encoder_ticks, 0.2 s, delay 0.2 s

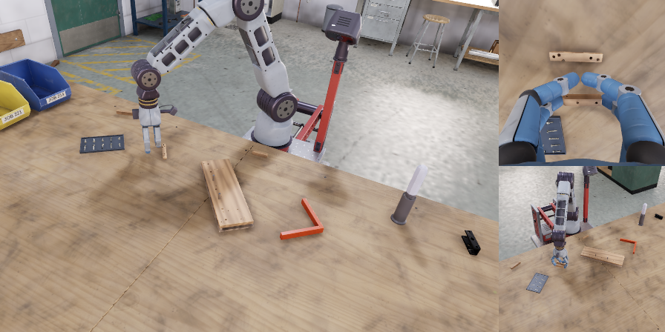R joints 36 21 109 0 51 -78, 725 -297 53, -1 1 -100, 74 67 0, 2, tips 18 -10 144, 18 7 143, -18 34 147, -18 -35 147. Torso joints 209. Base. Camera 1561 391 764, -75 -29 -59, -42 90 9
2461,2286,3283,2050,2628,1157,2,18,-10,144,18,7,143,-18,34,147,-18,-35,147,209,0,0,2048

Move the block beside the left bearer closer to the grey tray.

2451,2340,3202,2047,2652,1138,2,18,-10,144,18,7,143,-18,20,144,-18,-21,144,209,0,0,2048
